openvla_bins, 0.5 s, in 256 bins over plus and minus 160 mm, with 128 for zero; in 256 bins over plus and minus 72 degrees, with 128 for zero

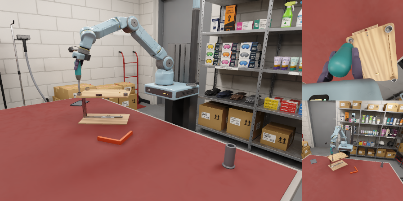R -428 -194 1165, -33 93 19, 13 -15 98, 34. Base. Camera 450, 1 -97 -26

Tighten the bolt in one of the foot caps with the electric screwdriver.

128 130 128 128 128 128 0 128 128 128
